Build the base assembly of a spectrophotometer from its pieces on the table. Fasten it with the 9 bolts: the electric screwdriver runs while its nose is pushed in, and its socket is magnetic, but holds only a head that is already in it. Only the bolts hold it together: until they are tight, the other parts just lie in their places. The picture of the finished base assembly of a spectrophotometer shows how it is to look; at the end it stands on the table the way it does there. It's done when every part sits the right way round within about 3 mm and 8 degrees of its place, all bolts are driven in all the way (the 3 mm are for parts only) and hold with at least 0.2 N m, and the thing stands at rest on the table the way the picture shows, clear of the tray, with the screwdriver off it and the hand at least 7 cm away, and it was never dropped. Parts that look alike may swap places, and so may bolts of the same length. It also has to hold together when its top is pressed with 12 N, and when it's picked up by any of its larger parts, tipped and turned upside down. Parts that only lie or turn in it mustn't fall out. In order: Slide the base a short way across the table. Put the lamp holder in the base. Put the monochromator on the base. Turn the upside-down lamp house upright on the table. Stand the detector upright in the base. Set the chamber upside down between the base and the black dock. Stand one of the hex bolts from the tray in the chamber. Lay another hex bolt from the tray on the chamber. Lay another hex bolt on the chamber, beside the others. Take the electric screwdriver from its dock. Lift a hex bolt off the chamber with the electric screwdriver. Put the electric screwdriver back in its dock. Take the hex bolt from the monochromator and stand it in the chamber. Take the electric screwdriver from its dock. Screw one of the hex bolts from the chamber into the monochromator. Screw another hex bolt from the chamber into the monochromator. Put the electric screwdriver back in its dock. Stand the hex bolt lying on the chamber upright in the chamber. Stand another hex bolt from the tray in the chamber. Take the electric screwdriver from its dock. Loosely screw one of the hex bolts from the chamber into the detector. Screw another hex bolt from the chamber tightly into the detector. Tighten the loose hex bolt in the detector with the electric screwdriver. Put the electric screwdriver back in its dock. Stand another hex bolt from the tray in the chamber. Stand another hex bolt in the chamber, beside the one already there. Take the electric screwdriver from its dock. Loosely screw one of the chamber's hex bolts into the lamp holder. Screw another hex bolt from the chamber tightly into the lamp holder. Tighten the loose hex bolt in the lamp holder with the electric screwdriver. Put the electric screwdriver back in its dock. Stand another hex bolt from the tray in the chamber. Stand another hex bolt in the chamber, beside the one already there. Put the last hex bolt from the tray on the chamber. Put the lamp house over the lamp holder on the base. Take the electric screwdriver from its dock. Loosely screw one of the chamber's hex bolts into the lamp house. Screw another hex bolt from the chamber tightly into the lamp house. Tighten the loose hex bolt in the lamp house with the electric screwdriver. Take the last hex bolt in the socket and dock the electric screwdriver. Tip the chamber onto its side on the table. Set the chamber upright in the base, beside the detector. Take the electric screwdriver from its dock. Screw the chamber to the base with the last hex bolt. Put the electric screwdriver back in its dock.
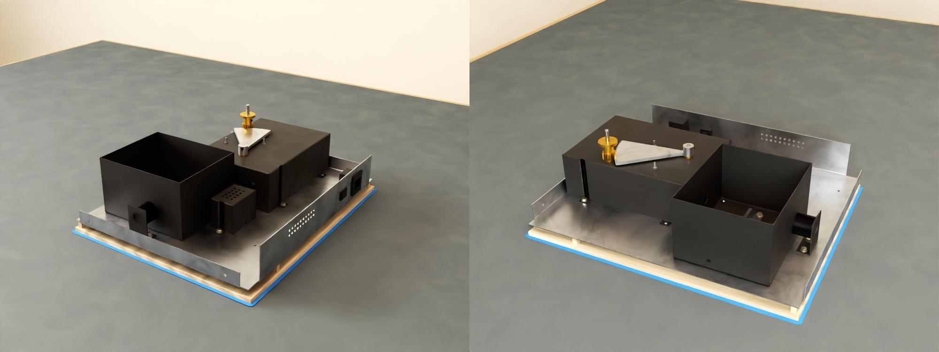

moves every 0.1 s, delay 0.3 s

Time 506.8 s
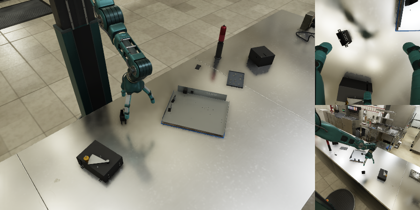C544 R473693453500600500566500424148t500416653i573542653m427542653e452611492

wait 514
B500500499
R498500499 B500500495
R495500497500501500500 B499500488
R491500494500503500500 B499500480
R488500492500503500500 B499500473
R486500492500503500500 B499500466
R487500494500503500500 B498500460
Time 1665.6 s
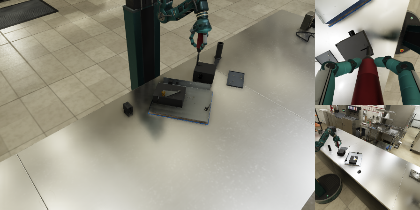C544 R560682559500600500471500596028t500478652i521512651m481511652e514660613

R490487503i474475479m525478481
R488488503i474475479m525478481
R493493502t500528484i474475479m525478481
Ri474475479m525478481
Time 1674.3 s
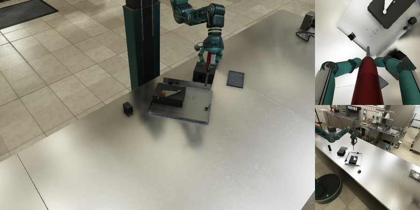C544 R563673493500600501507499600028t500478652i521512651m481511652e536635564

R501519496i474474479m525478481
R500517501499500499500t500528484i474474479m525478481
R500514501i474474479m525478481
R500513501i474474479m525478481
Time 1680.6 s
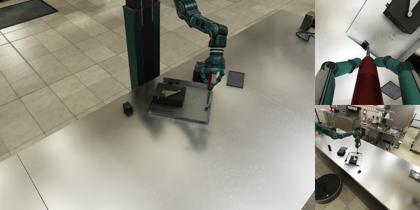C544 R564688481501600500513500599028t500478652i521512651m481511652e537629559

Ri475474479m525478481
Ri475474479m525478481
Ri475474479m525478481
Ri475474479m525478481
Ri475474479m525478481
Ri475474479m525478481
Ri475474479m525478481
Ri475474479m525478481
Ri475474479m525478481
Ri475474479m525478481
Ri475474479m525478481
Ri475474479m525478481
Ri475474479m525478481
Ri475474479m525478481
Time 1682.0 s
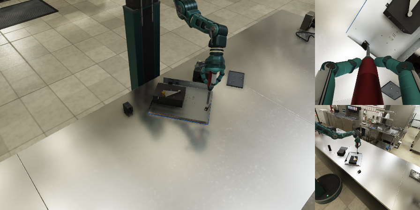C544 R564688481501600500513500599028t500478652i521512651m481511652e537629559

Ri475474479m525478481
Ri475474479m525478481
Ri475474479m525478481
Ri475474479m525478481
Ri475474479m525478481
Ri475474479m525478481
Ri475474479m525478481
Ri475474479m525478481
Ri475474479m525478481
Ri475474479m525478481
Ri475474479m525478481
Ri475474479m525478481
Ri475474479m525478481
Ri475474479m525478481
Ri475474479m525478481
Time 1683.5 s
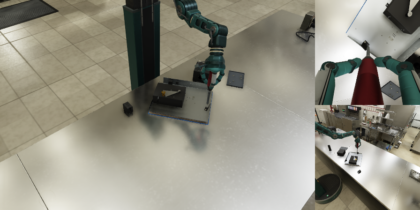C544 R564688481501600500513500599028t500478652i521512651m481511652e537629559

Ri475474479m525478481
Ri475474479m525478481
Ri475474479m525478481
Ri475474479m525478481
Ri475474479m525478481
Ri475474479m525478481
Ri475474479m525478481
Ri475474479m525478481
Ri475474479m525478481
Ri475474479m525478481
Ri475474479m525478481
Ri475474479m525478481
Ri475474479m525478481
Ri475474479m525478481
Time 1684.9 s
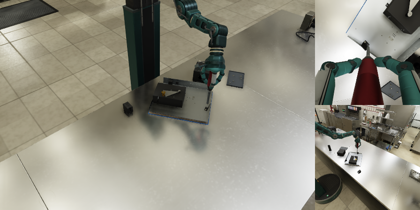C544 R564688481501600500513500599028t500478652i521512651m481511652e537629559

Ri475474479m525478481
Ri475474479m525478481
Ri475474479m525478481
Ri475474479m525478481
Ri475474479m525478481
Ri475474479m525478481
Ri475474479m525478481
Ri475474479m525478481
Ri475474479m525478481
Ri475474479m525478481
Ri475474479m525478481
Ri475474479m525478481
Ri475474479m525478481
Ri475474479m525478481
Ri475474479m525478481
Ri475474479m525478481
Ri475474479m525478481
Rt501527485i475474480m525478482
Ri475474480m525478482
Ri475474479m525478481
Rt501528484i475474479m524478481
Ri475474479m524478481
Ri475474479m524478481
Rt501527485i475474480m525478482
Ri475474480m524478482
Ri475474479m524478481
Rt501528484i475474479m524478481
Ri475474479m524478481
Ri475474479m524478481
Rt501527485i475474480m524478482
Ri475474480m524478482
Ri475474479m524478481
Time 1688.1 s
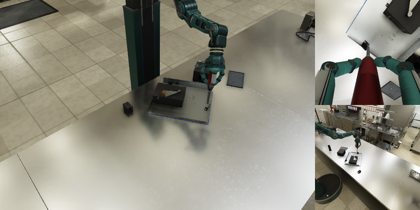C544 R564688481501600500513500599028t500478652i521512651m481511652e537629559

Rt501528484i475474479m524478481
Ri475474479m524478481
Ri475474479m524478481
Rt501527485i475474480m524478482
Ri475474480m524478482
Ri475474479m524478481
Rt501528484i475474479m524478481
Ri475474479m524478481
Ri475474479m524478481
Rt501527485i475474480m524478482
Ri475474480m524478482
Ri475474479m524478481
Rt501528484i475474479m524478481
Ri475474479m524478481
Ri475474479m524478481
Rt501527485i475474480m524478482
Ri475474480m524478482
Ri475474479m524478481
Rt501528484i475474479m524478481
Ri475474479m524478481
Ri475474479m524478481
Rt501527485i475474480m524478482
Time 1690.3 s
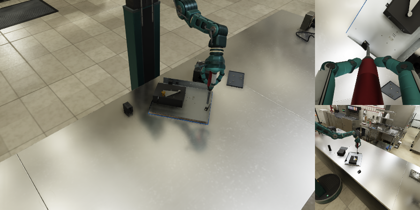C544 R564688481501600500513500599028t500478652i521512651m481511652e537629559

Ri475474480m524478482
Ri475474479m524478481
Rt501528484i475474479m524478481
Ri475474479m524478481
Ri475474479m524478481
R500500500t501527485i475474480m524478482
R499504498i475474480m524478482
R499507497499500500500i475474479m524478481
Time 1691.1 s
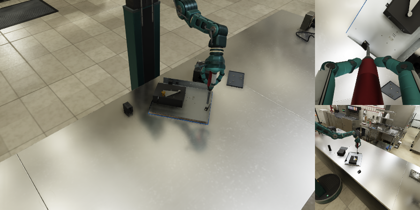C544 R564688481501600500513500599028t500478652i521512651m481511652e537629559

R498507499i475474479m524478481
R499505500i475474479m524478481
R499504500i475474479m524478481
R500502500t501528484i475474479m524478481
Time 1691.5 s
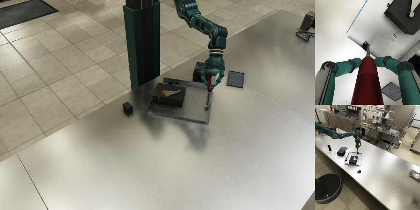C544 R564690480501600499513501599028t500478652i521512651m481511652e537629558

Ri475474479m524478481
Ri475474480m524478482
Rt501527485i475474480m524478482
Ri475474480m524478482
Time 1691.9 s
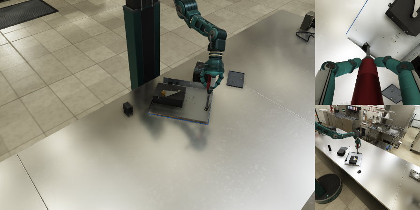C544 R564692480501600499513501599028t500478652i521512651m481511652e537629558

Ri475474479m524478481
Rt501528484i475474479m524478481
Ri475474479m524478481
Ri475474480m524478482
Rt501527485i475474480m524478482
R500499500i475474480m524478482
R500501500i475474479m524478481
R500502500t501528484i475474479m524478481
R500502500i475474479m524478481
R500501500i475474480m524478482
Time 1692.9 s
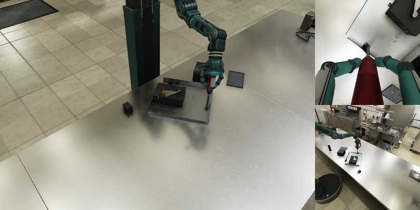C544 R564693480500600499513501599028t500478652i521512651m481511652e537629558

Rt501527485i475474480m524478482
R500501501i475474479m524478481
Ri475474479m524478481
Ri475474480m524478482
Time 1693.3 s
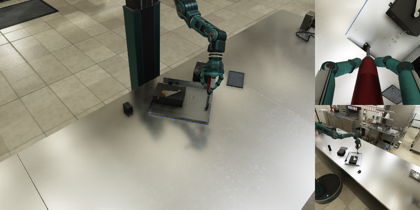C544 R564694480501600499513501599028t500478652i521512651m481511652e537628558

Ri475474480m524478482
Ri475474480m524478482
R499500500i475474479m524478481
R499498500i475474479m524478481
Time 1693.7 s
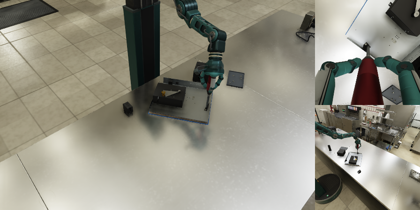C544 R564694480501600499513501599028t500478652i521512651m481511652e537628558

Ri475474479m524478481
R500499499i475474480m524478482
R500500499i475474480m524478482
R500500500i475474480m524478482
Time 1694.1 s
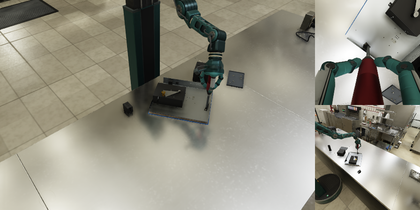C544 R564694481501600499513501599028t500478652i521512651m481511652e537629558

Ri475474480m524478482
Ri475474480m524478482
Ri475474480m524478482
Ri475474480m524478482
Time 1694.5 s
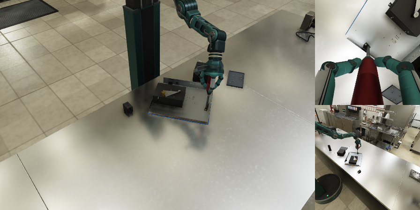C544 R564694480501600499513501599028t500478652i521512651m481511652e537628558

Ri475474480m524478482
Ri475474480m524478482
Rt501527485i475474480m524478482
Rt501527485i475474480m524478482
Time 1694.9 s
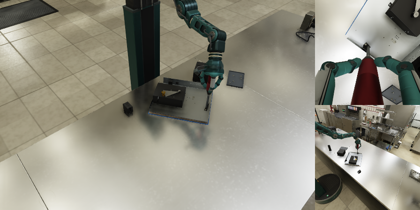C544 R564694480501600499513501599028t500478652i521512651m481511652e537628558

Rt501527485i475474480m524478482
Rt501527485i475474480m524478482
Rt501527485i475474480m524478482
Rt501527485i475474480m524478482
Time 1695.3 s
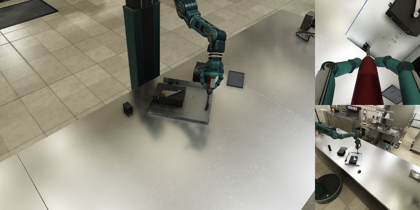C544 R564694480501600499513501599028t500478652i521512651m481511652e537629558

Rt501527485i475474480m524478482
Rt501527485i475474480m524478482
Rt501527485i475474480m524478482
Rt501527485i475474480m524478482
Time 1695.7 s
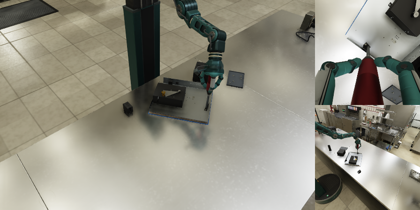C544 R564694480501600499513501599028t500478652i521512651m481511652e537629558

Rt501527485i475474480m524478482
Rt501527485i475474480m524478482
Rt501527485i475474480m524478482
Rt501527485i475474480m524478482
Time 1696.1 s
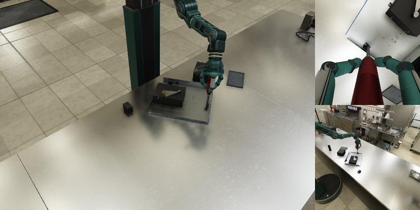C544 R564694480501600499513501599028t500478652i521512651m481511652e537629558

Rt501527485i475474480m524478482
Rt501527485i475474480m524478482
Rt501527485i475474480m524478482
Rt501527485i475473480m524478482
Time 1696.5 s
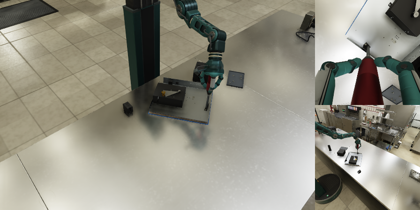C544 R564694480501600499513501599028t500478652i521512651m481511652e537629558

Rt501527485i475473480m524478482
Rt501527485i475473480m524478482
Rt501527485i475473480m524478482
Rt501527485i475473480m524478482
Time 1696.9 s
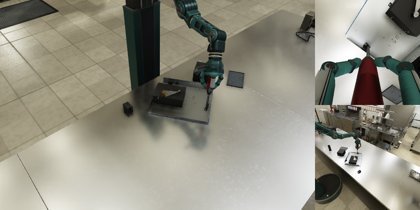C544 R564694480501600499513501599028t500478652i521512651m481511652e537629558

Rt501527485i475473480m524478482
Rt501527485i475473480m524478482
Rt501527485i475473480m524478482
Rt501527485i475473480m524478482
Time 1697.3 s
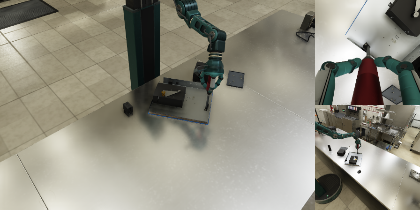C544 R564694480501600499513501599028t500478652i521512651m481511652e537629558

Rt501527485i475473480m524478482
Rt501527485i475473480m524478482
Rt501527485i475473480m524478482
Rt501527485i475473480m524478482
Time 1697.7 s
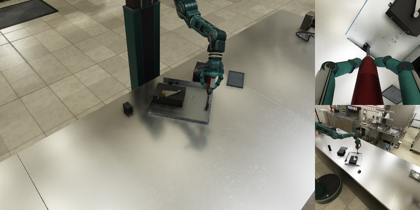C544 R564694480501600499513501599028t500478652i521512651m481511652e537629558

Rt501527485i475473480m524478482
Rt501527485i475473480m524478482
Rt501527485i475473480m524478482
Rt501527485i475473480m524478482
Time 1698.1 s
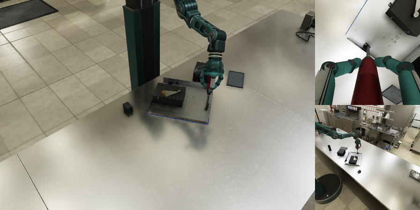C544 R564694480501600499513501599028t500478652i521512651m481511652e537629558

R500499500t501527485i475473480m524478482
R500497500t501527485i475473480m524478482
R500497501t501527485i475473480m524478482
R501497502t501527485i475473480m524478482
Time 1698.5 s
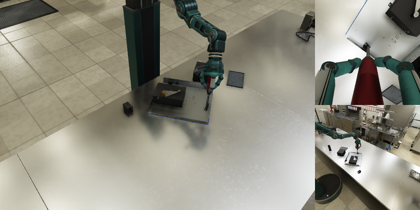C544 R564694480501600499513501599028t500478652i521512651m481511652e537629558

R501498503t501527485i475473480m524478482
Rt501527485i475473480m524478482
Rt501527485i475473480m524478482
Rt501527485i475473480m524478482
